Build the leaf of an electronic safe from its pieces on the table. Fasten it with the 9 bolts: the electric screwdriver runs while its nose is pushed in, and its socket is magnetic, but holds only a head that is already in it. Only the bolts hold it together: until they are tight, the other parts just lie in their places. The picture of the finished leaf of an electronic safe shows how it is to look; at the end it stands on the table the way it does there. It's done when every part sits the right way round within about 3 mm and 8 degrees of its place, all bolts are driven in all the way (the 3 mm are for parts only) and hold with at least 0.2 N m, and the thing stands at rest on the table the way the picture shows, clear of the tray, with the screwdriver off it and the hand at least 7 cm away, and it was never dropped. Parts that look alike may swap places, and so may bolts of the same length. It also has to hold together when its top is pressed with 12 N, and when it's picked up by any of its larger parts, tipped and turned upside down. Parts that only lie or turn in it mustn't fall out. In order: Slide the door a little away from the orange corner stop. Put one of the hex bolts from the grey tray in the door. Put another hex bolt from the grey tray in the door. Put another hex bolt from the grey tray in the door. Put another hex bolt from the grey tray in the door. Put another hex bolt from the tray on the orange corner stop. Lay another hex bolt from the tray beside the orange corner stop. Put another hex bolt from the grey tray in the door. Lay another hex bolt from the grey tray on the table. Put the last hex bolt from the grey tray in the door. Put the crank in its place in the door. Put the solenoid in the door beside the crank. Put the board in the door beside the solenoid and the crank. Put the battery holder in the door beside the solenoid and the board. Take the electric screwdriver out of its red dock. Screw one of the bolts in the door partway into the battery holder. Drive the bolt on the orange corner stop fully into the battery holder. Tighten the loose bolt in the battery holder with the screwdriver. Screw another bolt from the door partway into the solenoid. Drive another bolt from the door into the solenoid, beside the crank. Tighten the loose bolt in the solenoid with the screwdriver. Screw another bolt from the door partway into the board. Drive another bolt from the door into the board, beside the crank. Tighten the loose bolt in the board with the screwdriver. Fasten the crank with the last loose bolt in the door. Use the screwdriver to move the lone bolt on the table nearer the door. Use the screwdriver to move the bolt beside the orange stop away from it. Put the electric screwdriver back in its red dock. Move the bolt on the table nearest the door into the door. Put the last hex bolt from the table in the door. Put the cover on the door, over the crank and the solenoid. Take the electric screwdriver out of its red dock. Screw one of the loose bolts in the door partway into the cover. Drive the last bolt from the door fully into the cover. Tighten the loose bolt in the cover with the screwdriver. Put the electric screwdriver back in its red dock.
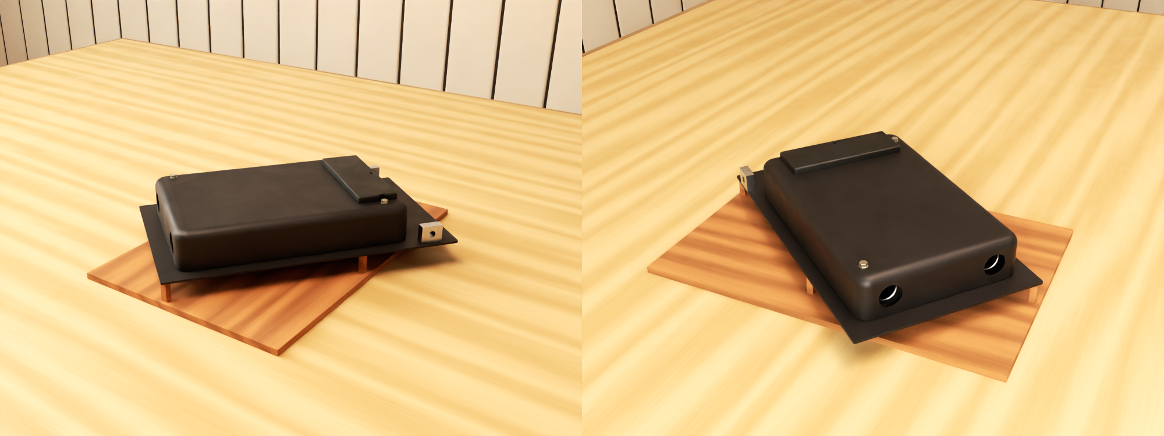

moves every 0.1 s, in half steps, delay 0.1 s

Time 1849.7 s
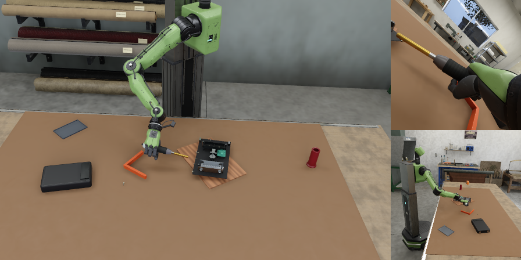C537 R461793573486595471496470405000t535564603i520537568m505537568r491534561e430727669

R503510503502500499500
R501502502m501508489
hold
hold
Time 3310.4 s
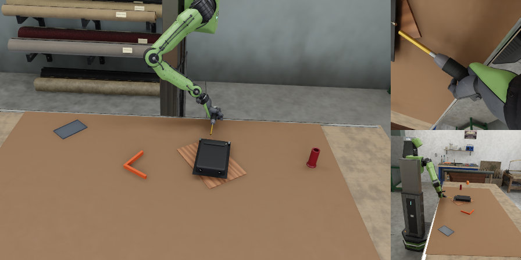C537 R551786664598512483490599509000t535563603i520538568m505537567r491534562e452709676

hold
hold
hold
hold
Rm500509491
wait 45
Rm501510491
hold
hold
hold
Rm500510491
hold
hold
Rm499510491
hold
hold
hold
hold
hold
hold
hold
hold
hold
hold
hold
hold
hold
hold
hold
hold
Rm500510491
R500500500
R497504494
R495506488
R495508486
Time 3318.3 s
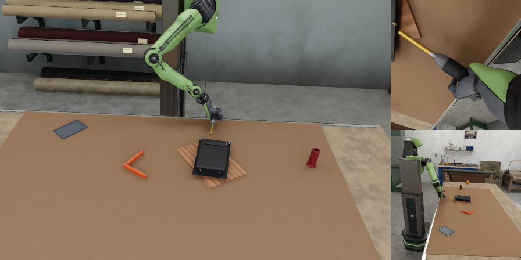C537 R551787663598512483490599509000t535563603i520538568m505537567r491534562e452709675

R497506488498500500500
R497506490
R495506491
R495504493500500500500
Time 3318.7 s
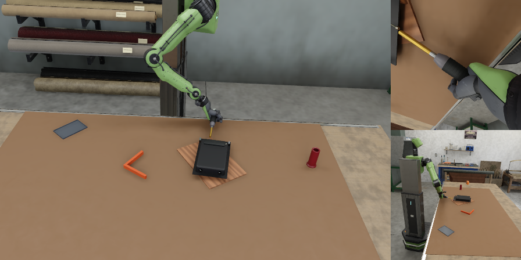C537 R550788660598511483490599509000t535563603i520538568m505537567r491534562e453709674

R496502496
R498502498
hold
hold
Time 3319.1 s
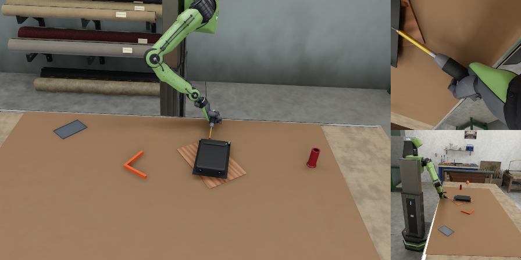C537 R550789659598511483491599509000t535563603i520538568m505537567r491534562e453709674

hold
hold
hold
hold
hold
hold
hold
Rm501510491
hold
hold
hold
hold
Rm500510491
hold
Rm499510491
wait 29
Ri500507489m501510492
hold
Rr499507492
hold
hold
Rm500510491
Ri501507489r499508493
hold
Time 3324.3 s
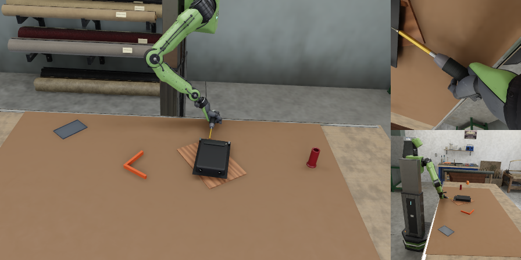C537 R550789660598511483491599509000t535563603i520537568m506537567r490533561e453709674

Rm499510491
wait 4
Ri501507490
R498496500
R498494502500498502500
R498496500
hold
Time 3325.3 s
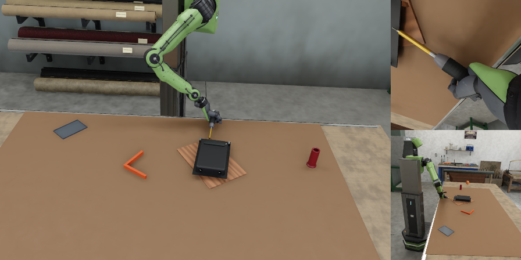C537 R549788660598511484490599509000t535563603i520537568m505537567r490533561e453708673

hold
Rr500508493
hold
hold
Rm500510491
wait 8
Rr499508494
hold
hold
Rm501510491
R500500500
R500500498r499508493
R502500498
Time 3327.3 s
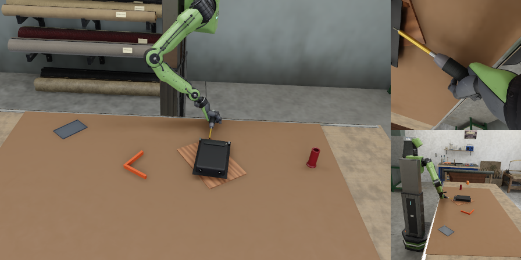C537 R549789659598511484490599509000t535563603i520538568m506537567r491534562e453708673

R502502498
R502502498m500510491
R500502498498500502500
Rm499510491
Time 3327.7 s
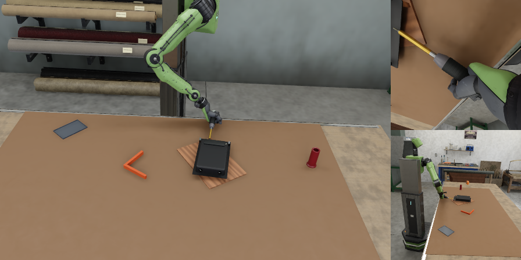C537 R550789659598511483491599509000t535563603i520538568m506537567r491534562e453708673

R500500498
R500498498500500500500
R498498498
R498498498
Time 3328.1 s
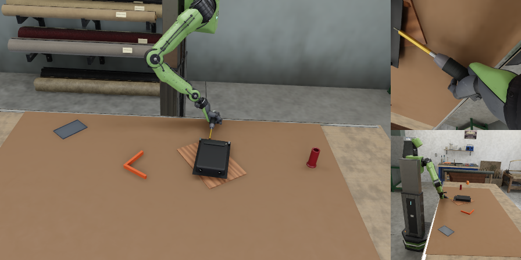C537 R550789659598511483491599509000t535563603i520537568m505537567r490534562e454709673

hold
hold
hold
hold
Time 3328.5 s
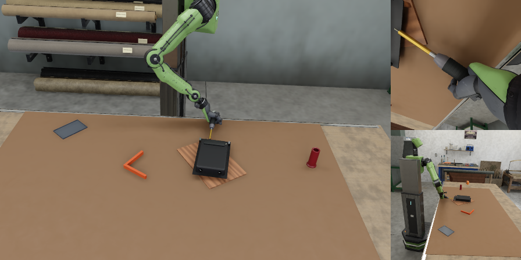C537 R550789658598511483491599509000t535563603i520537568m505537567r490534562e454709673

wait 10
Rm501510492
hold
hold
R500498500r500508492
hold
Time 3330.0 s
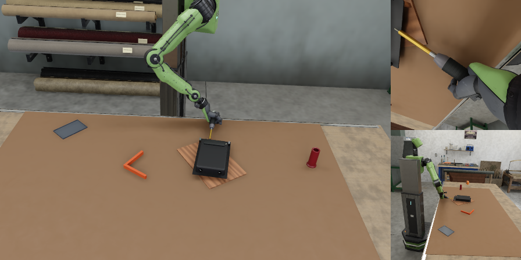C537 R550789658598511484491599509000t535563603i520538568m506537568r490534562e454708673

Rm500509491
hold
hold
Rm499510491
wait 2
Rr499508493
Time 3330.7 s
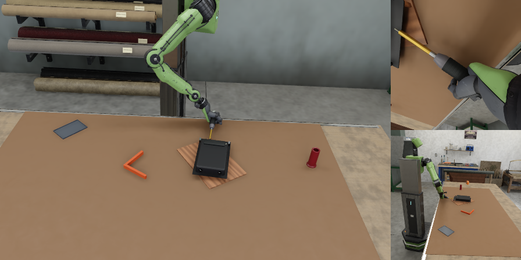C537 R550789658598511483491599508000t535563603i520537568m505537567r491534561e454709673

hold
hold
hold
hold
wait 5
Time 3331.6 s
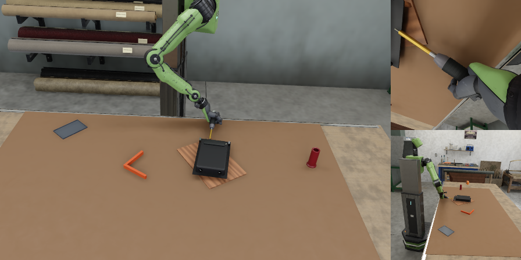C537 R550789658598511484491599509000t535563603i520537568m505537567r491534561e454708673

hold
hold
Rm500510491
hold
R498498500
R498498498
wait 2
R498498498500500502500
R500496500
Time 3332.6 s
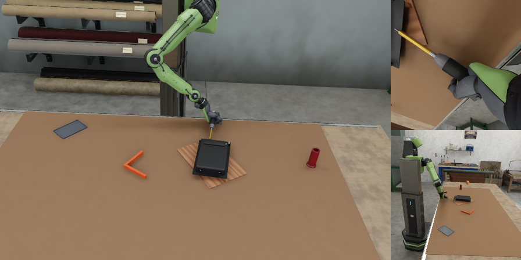C537 R550789658598511483491599509000t535563603i520537568m505537567r491534561e454708672

hold
R500498502
R500498504
R499498506
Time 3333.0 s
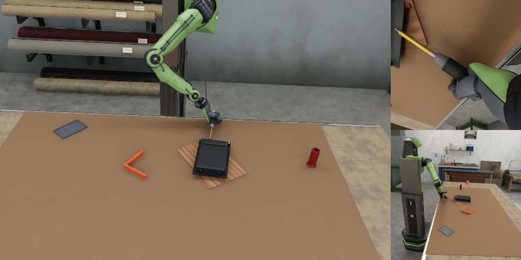C537 R550789658598511483490599509000t535563603i520537568m505537567r491534561e454708672

R499494506
R499492506
R502490504
R504490502
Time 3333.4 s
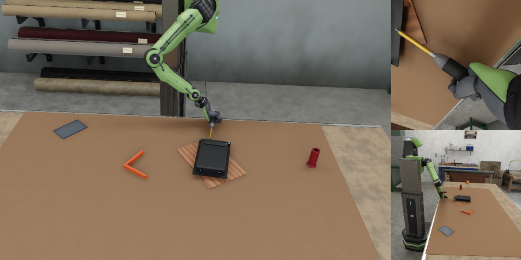C537 R550788659598511484490599509000t535563603i520537568m505537567r491534561e453708672

R502492500500500500500
Rm501510492
hold
R500500502
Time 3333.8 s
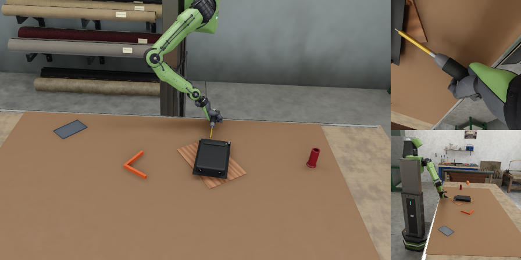C537 R550787659598511484490599510000t535563603i520538568m506537568r491534562e453707671

hold
hold
R500498500m499509491
R500498500500500502500
hold
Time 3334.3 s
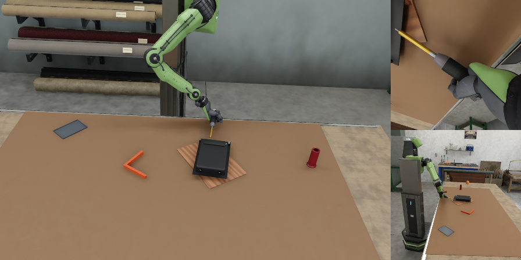C537 R550787659598511484491599510000t535563603i520537568m506537567r491534561e453707672

hold
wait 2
Rr499508494
hold
hold
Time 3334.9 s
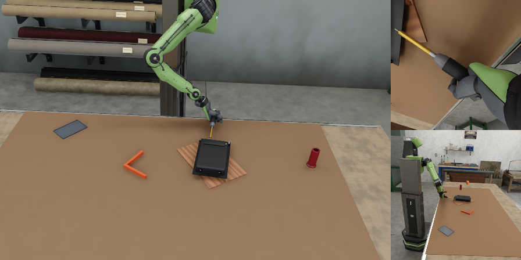C537 R550787659598511484490599510000t535563603i520537568m505537567r491534562e453707672

hold
Rr499508493
hold
hold
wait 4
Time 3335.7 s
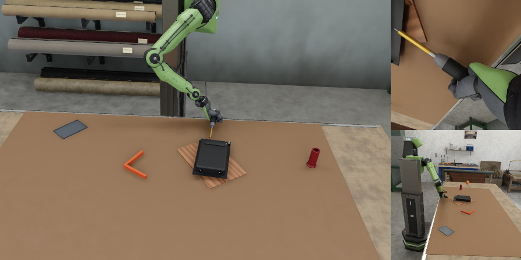C537 R550787659598511484490599510000t535563603i520537568m505537567r490534562e453707672

hold
hold
hold
hold
Rm501510491
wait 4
Rm500510491
hold
Rm499510491
Rr500508493
hold
hold
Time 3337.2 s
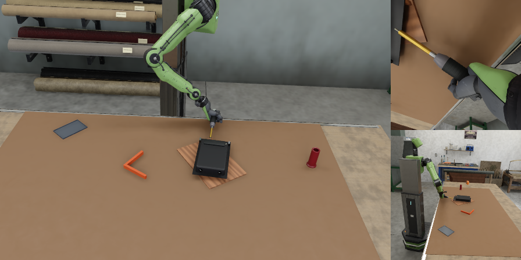C537 R550787659598511484490599510000t535563603i520538568m505537567r491534562e453707672

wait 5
R500492498500500504500r499507492
R501478492501498510500
R501460488503498514500
R501448490504500520500
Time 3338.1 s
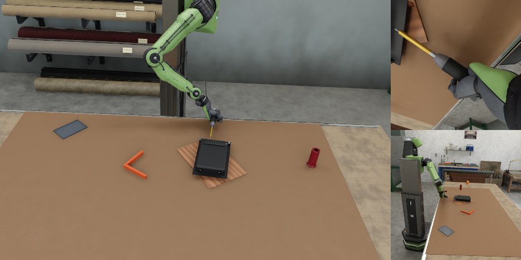C537 R550784658598515485487599510000t535563603i520537568m505537567r491533561e454702665

R502442498504500522500
R501444508504500522500
R499454512502500518500
R499474510m500510492r499508493
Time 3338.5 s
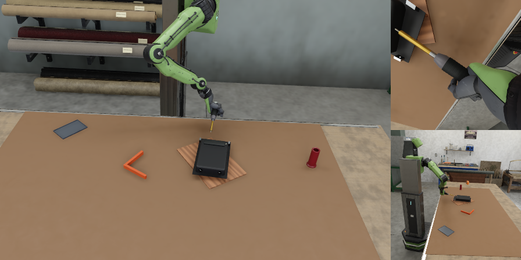C537 R550775658595528485474596513000t535563603i520537568m505537567r491533561e458691652

hold
hold
hold
hold
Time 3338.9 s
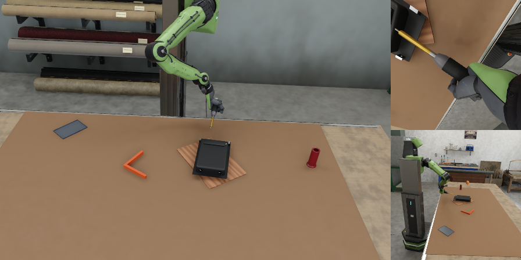C537 R550772659594532485470594514000t535563603i520537568m505537568r490533561e460688648

B500500499
R496500498500502502500 B500500493
R492504497500504504500 B500500483
R486508495500506504500 B500500471
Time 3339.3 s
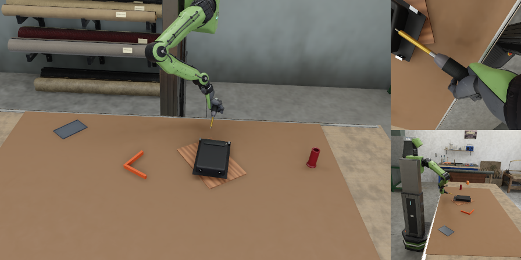C537 R550772659594532485470594514000t535563603i520537568m505537568r490533561e460688648

R482510495502508506500 B500500461
R480510493502510506500 B500500452
R480510494502510506500 B500500444
R482508496500508504500 B500500436
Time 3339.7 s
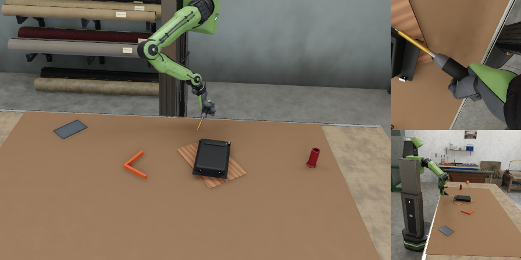C537 R537775653589535471470593520000t535563603i520537568m505537568r490533561e449688653

R482508497500508504500m501509491r500508494 B500500430
R482506500502506504500 B500500424
R484506501503506506500 B500500420
R488504501 B500500417
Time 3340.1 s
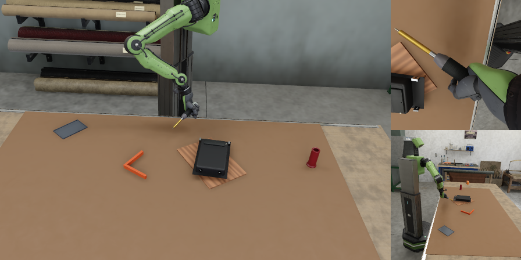C537 R512777648578537450474592528000t535563603i520538568m506537567r491534562e429688668

R492502500501504504500 B500500416
R494500500m500510491 B500500415
R496500502 B500500415
Rm499510491r499508493 B500500418
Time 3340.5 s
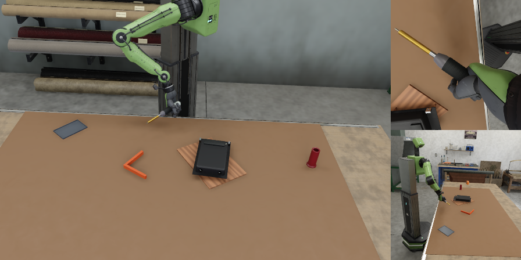C537 R485778649562539432482592535000t535563603i520538568m506537567r491534562e410688688

R503498501 B500500422
R507494500498498501500 B500500428
R509492499498496501500 B500500433
R510492497498496501500 B500500440
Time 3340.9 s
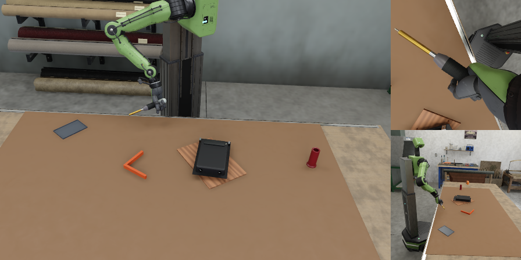C537 R462778655545538419490592538000t535563603i520538568m505537567r491534562e398688711

R512492495497494500500 B500500449
R516490493497494500500 B500500458
R517488491497492500500 B500500468
R518486489497492500500 B500500478
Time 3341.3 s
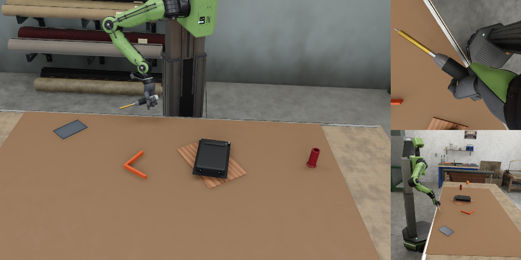C537 R450776661536536414495593537000t535563603i520538568m505537567r491534562e393689727

R518486489496490499500 B500500489
R516486490496490499500
R514486493497492500500
R511490496499494502500
